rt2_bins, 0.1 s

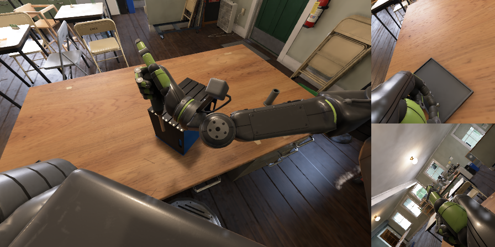R 273 237 431, -37 92 11, 92 35 16, 0, tips 64 95 80, 22 34 63, 6 32 58, -12 29 54, -28 42 70. L -18 630 22, 12 -17 -98, -51 -86 9, 0, tips 18 -39 107, 19 -52 108, 6 -44 67, -10 -42 60, -21 -41 54. Base. Camera 88 28 609, 56 20 -80, 35 -94 0

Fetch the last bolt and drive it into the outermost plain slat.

0 128 128 128 128 128 128 255 128 128 128 128 128 128 128 128 128 128 128 128 128 128 128 128 128 129 128 128 128 254 128 128 128 128 128 128 128 128 128 128 128 128 128 128 128 128 128 128
